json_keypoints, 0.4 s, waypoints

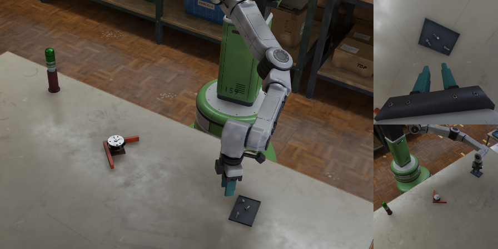R 892 235 96, 0 0 -100, 84 55 0, 30. Base. Camera 2115 514 1349, -73 -26 -63, -37 93 5
{"arm": {"points": [892.2, 235.1, 216.1, 871.4, 221.2, 96.1, 913.6, 248.7, 96.1]}, "base": [0.0, 0.0, 0.000]}

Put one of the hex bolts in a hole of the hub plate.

{"arm": {"points": [892.4, 260.3, 210.5, 868.1, 253.4, 90.5, 916.7, 266.6, 90.5]}}
